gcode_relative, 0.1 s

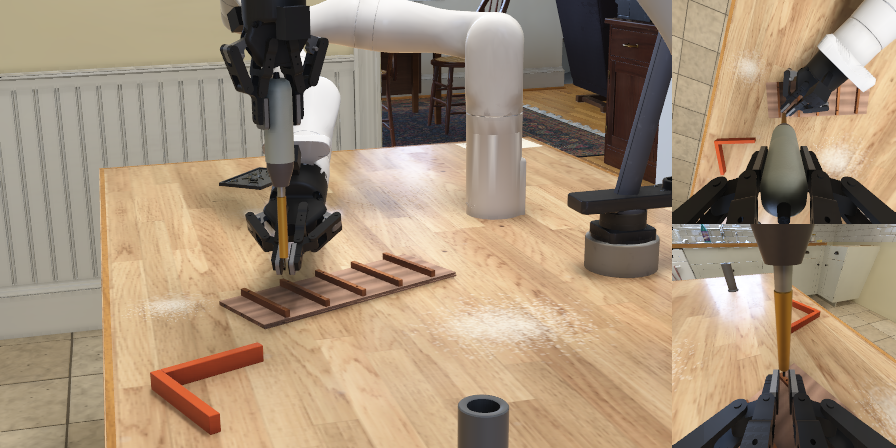R 475 23 70, 30 84 -44, 94 -34 0, 10. L 483 47 264, 0 0 -100, -94 -35 0, 36. Camera 678 1230 450, -21 -94 -27, -97 22 -3

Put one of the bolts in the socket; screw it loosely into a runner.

T1 G91 G1 X0.0 Y0.0 Z0.0 A0.0 B0.0 C0.0 S10.0
T2 G91 G1 X0.0 Y0.0 Z0.0 A0.0 B0.0 C0.0 S25.8
